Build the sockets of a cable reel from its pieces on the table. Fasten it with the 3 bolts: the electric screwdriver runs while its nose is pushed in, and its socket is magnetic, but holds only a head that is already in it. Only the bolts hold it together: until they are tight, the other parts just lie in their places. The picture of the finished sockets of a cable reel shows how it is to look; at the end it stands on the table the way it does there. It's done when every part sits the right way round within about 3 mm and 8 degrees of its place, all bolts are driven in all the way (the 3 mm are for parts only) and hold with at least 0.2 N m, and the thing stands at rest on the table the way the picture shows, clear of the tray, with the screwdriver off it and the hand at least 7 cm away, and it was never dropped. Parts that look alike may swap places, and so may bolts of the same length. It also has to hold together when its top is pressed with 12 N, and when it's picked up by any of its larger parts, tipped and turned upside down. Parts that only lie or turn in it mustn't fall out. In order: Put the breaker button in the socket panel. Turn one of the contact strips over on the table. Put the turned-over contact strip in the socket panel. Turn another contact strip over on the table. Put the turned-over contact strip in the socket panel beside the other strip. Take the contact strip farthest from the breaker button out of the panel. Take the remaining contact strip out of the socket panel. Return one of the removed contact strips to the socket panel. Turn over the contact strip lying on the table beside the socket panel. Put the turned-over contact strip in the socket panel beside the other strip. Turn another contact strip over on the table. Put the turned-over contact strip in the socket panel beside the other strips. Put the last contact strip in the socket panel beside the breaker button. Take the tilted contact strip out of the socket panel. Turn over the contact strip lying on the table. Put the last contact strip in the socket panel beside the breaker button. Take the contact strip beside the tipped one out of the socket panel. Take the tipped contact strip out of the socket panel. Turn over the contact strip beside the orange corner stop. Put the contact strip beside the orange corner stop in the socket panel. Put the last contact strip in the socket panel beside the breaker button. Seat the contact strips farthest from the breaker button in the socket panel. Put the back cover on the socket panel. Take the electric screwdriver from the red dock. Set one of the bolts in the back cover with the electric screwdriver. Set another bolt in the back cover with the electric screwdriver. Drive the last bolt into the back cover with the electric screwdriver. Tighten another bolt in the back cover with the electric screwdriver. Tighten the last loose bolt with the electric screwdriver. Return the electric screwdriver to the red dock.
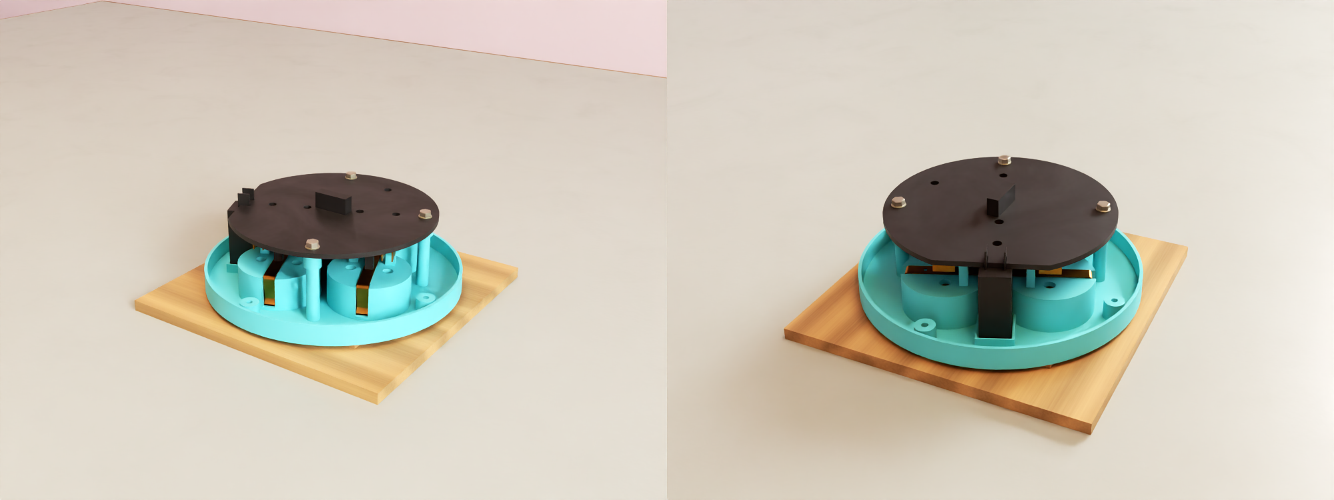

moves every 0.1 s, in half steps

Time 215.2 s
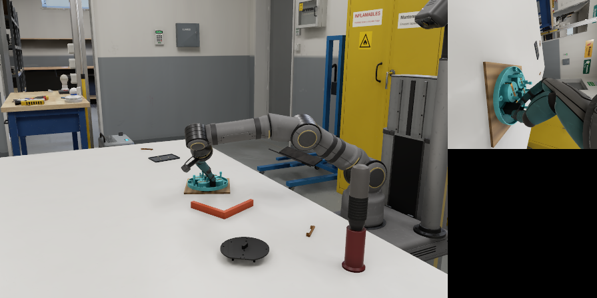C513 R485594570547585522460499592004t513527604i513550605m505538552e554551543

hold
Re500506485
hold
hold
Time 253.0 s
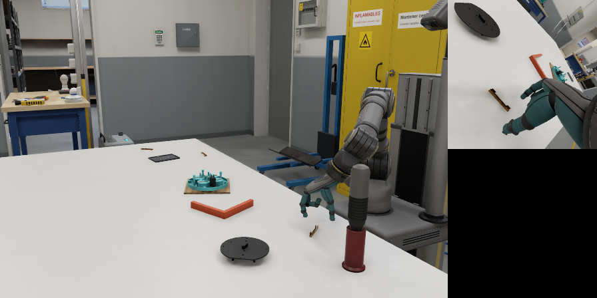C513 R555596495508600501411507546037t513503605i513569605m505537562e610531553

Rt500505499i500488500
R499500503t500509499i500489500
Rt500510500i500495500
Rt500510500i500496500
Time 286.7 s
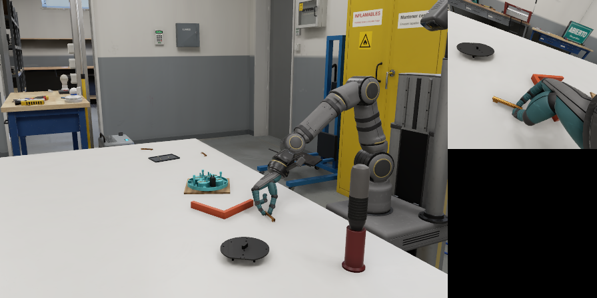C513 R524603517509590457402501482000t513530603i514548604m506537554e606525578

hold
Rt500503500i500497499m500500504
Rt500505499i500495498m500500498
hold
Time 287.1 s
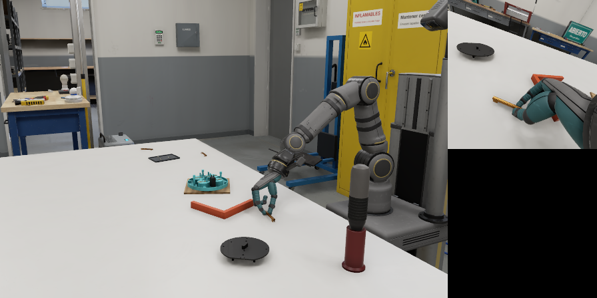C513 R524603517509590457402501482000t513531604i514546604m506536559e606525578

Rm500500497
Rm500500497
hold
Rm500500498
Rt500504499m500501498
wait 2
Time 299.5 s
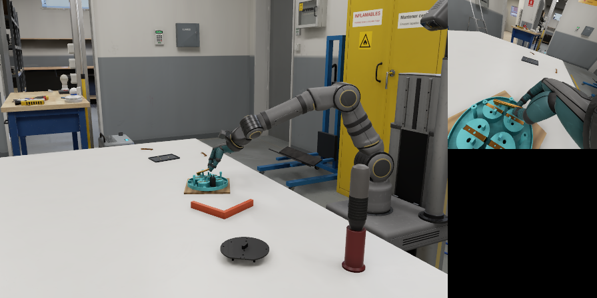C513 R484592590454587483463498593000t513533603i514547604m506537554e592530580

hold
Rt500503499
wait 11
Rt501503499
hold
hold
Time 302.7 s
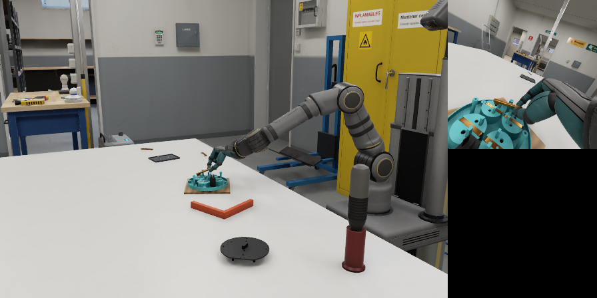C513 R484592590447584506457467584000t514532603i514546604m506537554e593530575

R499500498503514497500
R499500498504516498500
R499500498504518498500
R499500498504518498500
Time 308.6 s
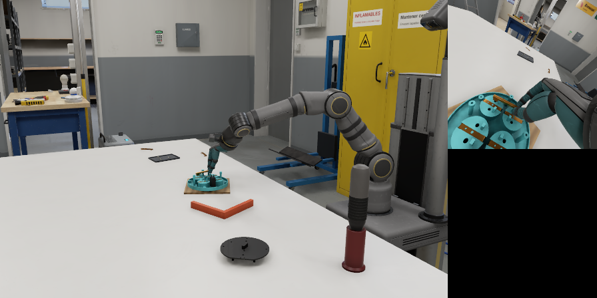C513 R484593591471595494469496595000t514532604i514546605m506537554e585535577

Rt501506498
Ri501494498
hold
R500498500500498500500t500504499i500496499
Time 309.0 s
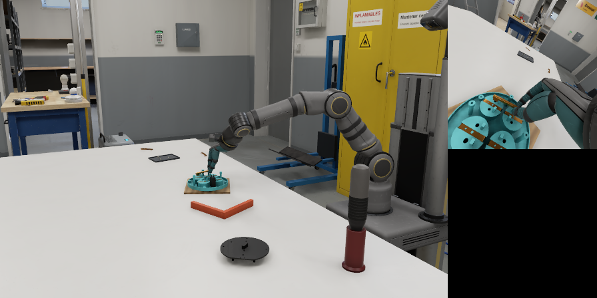C513 R484593591471595494469496595000t514533604i514546605m506537554e585535577

R500498500500494500500t500501500i500499500
R500498500500490500500t500499500i500501500
R499500503500488500500t500498500
R499500503500488500500t500498500i500502500
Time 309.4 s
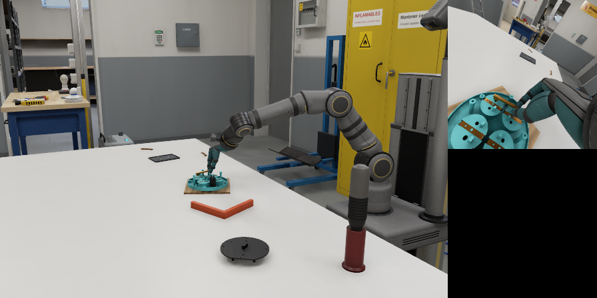C513 R484593591471595493464496593000t514531605i514547605m506537554e586534578

Rt500497500i499503500
hold
Rt500498500m500500502
Rt500498500i500502500m500498503
Ri500502500m500498504
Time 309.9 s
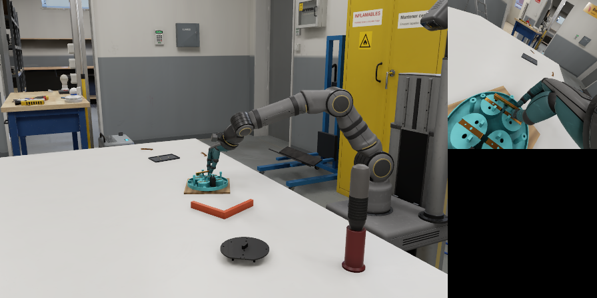C513 R484593591471595492461496592003t513528605i513550605m506537556e586534578

Rm500498503
Rt500499500m500500502
Rm500500502
hold
R502496499
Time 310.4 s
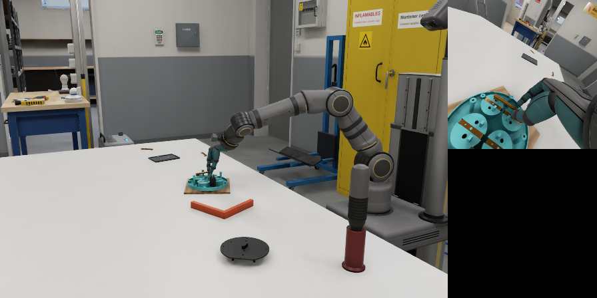C513 R484593591471595492461496592004t513527604i513552605m506535560e586534578

R503492501m499501501
R504482500
R503470501m500501501
R500464500m500501501
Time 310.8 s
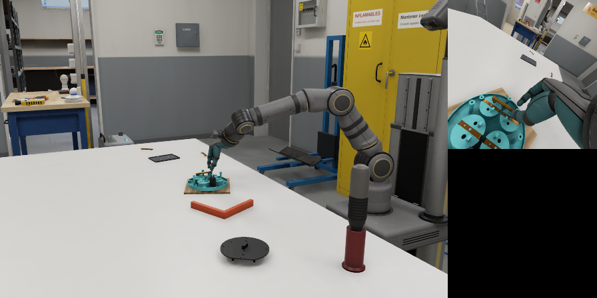C513 R484590591471595492461496592005t513526604i513552605m505536561e587533578

R499468503m500501501
R498478501
Rm500500501
hold
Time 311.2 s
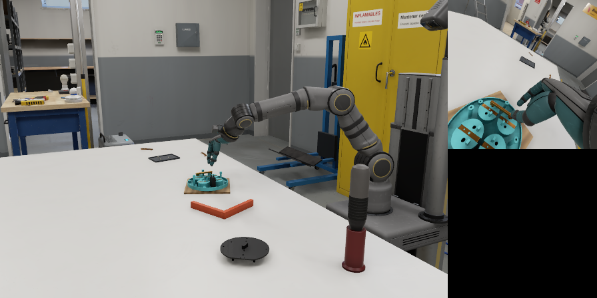C513 R484586591471595492461496592005t513526604i513552605m505537562e588533579

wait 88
Rt499500500i499501500
Rt499494501i499509501
Rt499481502i499522502
Rt500470500i499531499
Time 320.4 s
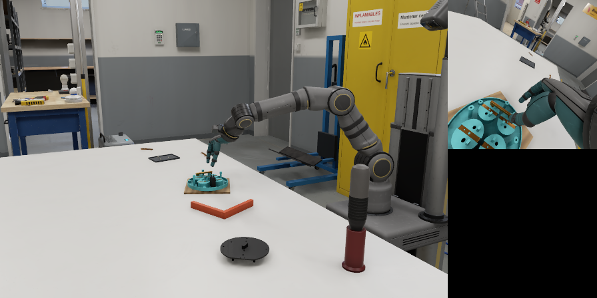C513 R484586591471595492461496592025t512515606i512568608m505537563e588533579

Rt501470498i501527497
hold
hold
hold
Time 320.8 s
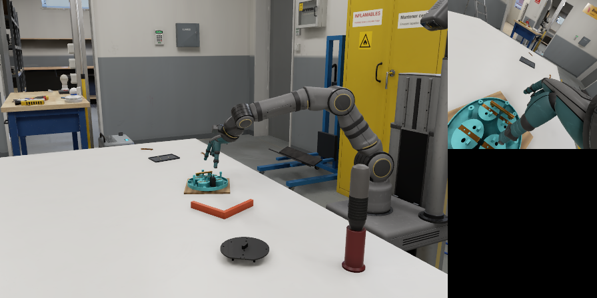C513 R484586591471595492461496592060t513491604i513588604m505537563e588533579

hold
Rt500499500
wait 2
B500499500
B500493500
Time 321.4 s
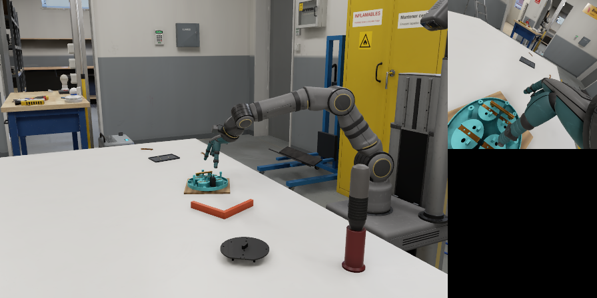C513 R484586591471595492461496592061t513489603i513589604m505537563e588533579

B500482500
B500470500
B499460500
B499451500
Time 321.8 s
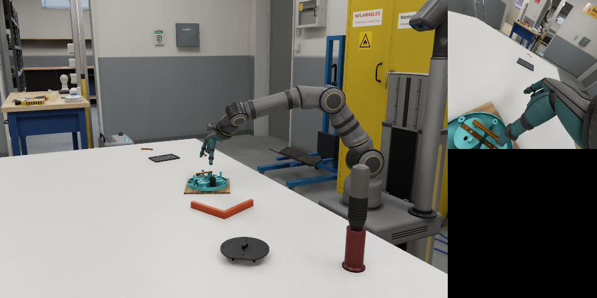C513 R479586603471595492461496592061t513489603i513589604m505537563e583533589

B499443500
R499500503 B500437500
B499433500
B499431500
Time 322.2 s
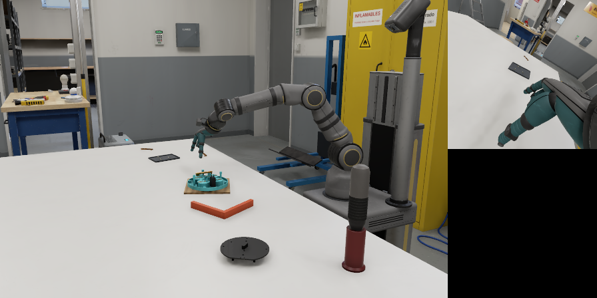C513 R468586628471595492461496592061t513489603i513589604m505537563e573533612

B499431500
B500433500
B499437500
B499443501
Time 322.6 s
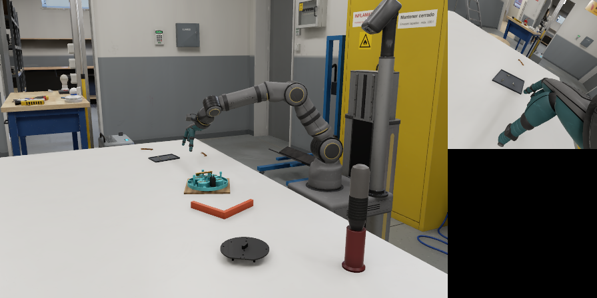C513 R458586653471595492461496592061t513489603i513589604m505537563e562533638

B499451501
B500461500
B500471500
B500482500
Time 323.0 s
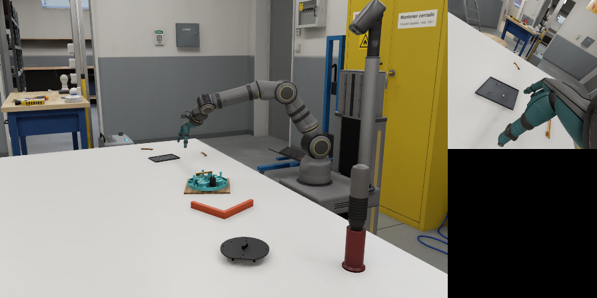C513 R452586667471595492461496592061t513489603i513589604m505537563e556533654

hold
hold
hold
hold
hold
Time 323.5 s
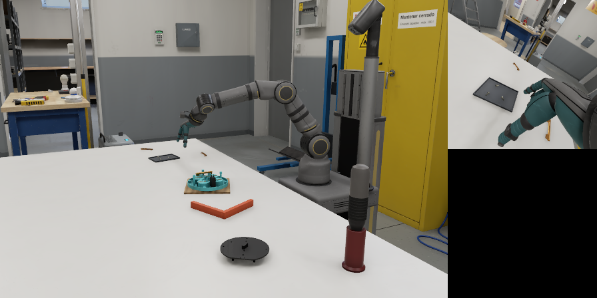C513 R452586668471595492461496592061t513489603i513589604m505537563e555533655

hold
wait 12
R501500502500498500500t500504501i500498501
R504498509502490499500t500508501i500492501
R510498520503478497500t500511497i500489496
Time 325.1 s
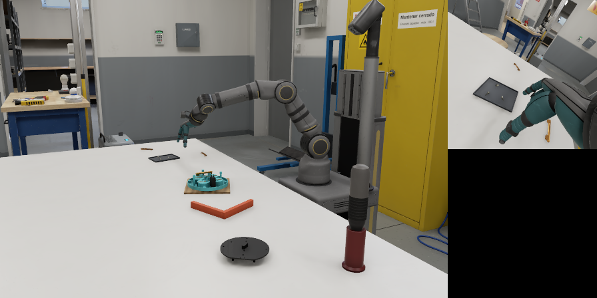C513 R452586668472595491459496591053t513494604i513582605m505537563e556532656

R519498531506462493500t500511494i500488491
R526498537509450490500t500509492i500489487
R529498544511442489500t499504493i500490491
R529500544511438489500i500490495
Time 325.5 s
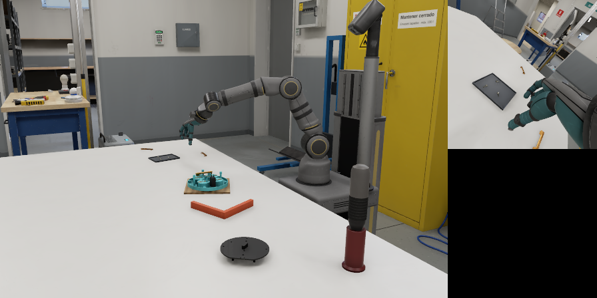C513 R456586674480597489435495576029t512510605i513567592m505537563e561529660

R528500549511436489500t504494490i501491498
R528500549511434489500t499499490i501490500
R527500551511434489500t500507493i500495500
R527500550511434489500t501510495i501495500
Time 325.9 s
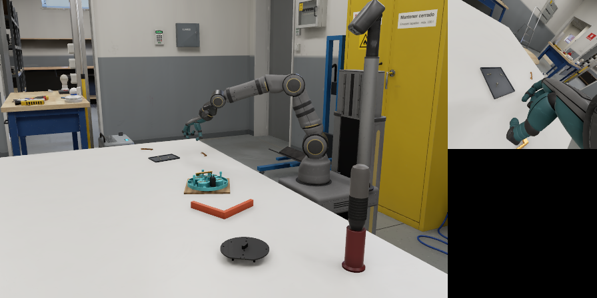C513 R461586682490599489411496546023t513512592i514557592m505537563e566527666

R528498549511436491500t501510498
R529498544510436492500t501510499
R529500544509434490500t501508500i499500500
R526502543511434489500t500502499i501494498m500500499
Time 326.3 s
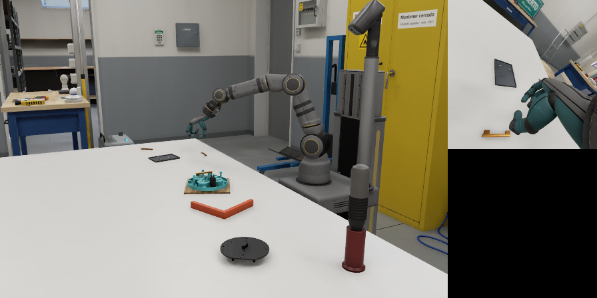C513 R466586690499600493401499511010t514523591i515555591m505537563e568527671

R526508543511434489500t501508496i503487494m500500497
R524518538511436489500t502516492i504481489
R520536528509444490500t502516493i502487492m500500497
R512548519508454493500t500495503i497512506m500500502
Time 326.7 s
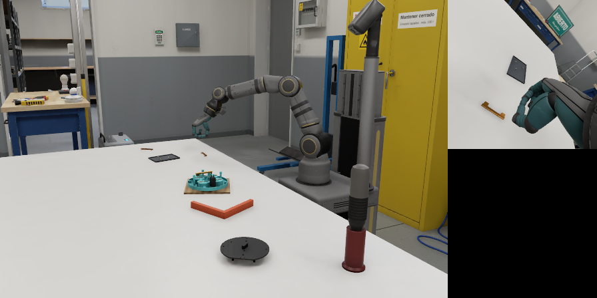C513 R470590696506600500403506476000t515532587i517542586m505537559e566529678

R506548509505468496500m500500502
R502538504503480497500
R501522502m500500501
R500510500
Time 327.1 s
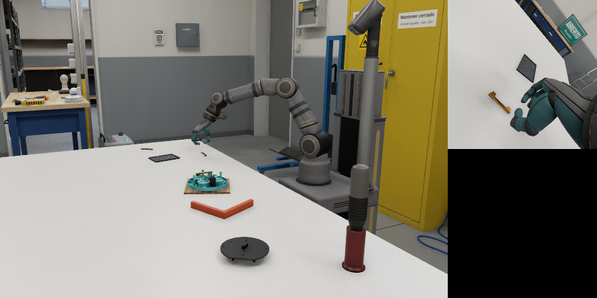C513 R471596697507600503407508465008t515525590i515554591m505536562e563531681

hold
hold
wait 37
R500506500
R502518499
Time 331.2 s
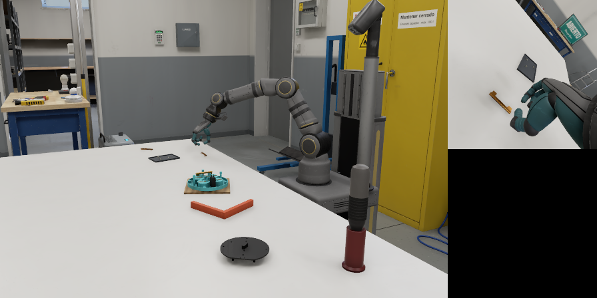C513 R471597697507600503407508465008t515525590i515554592m505536562e563532682

R502532499
R502542499
R501544497
R501538497
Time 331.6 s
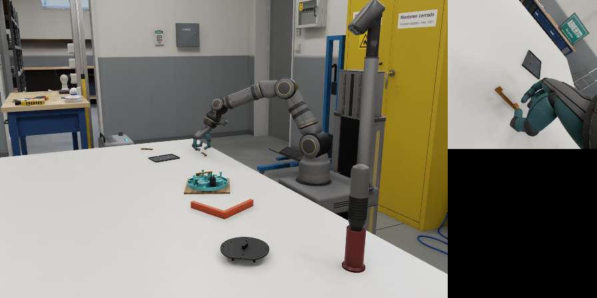C513 R471603697508600502407508465008t515525590i515554592m505536562e562532682

R501526497
hold
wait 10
R500502500
hold
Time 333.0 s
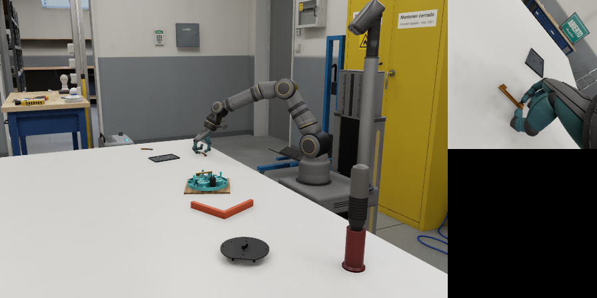C513 R471606697507600503407508465008t515525590i515554592m505536562e562533683

hold
hold
R500502500
hold
hold
hold
hold
hold
hold
hold
Ri500500501
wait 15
R500502500502498499500
hold
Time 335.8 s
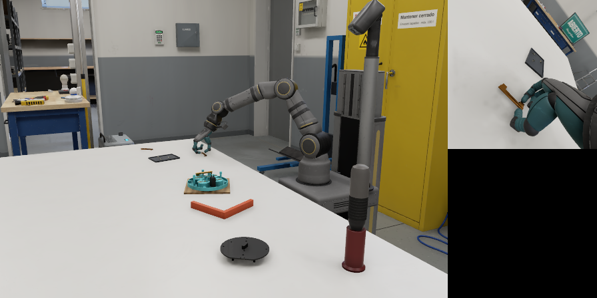C513 R471606697507600503407508465008t515525590i515554592m505536562e562533683

R502502499
R504502500
R505504502
R505502502
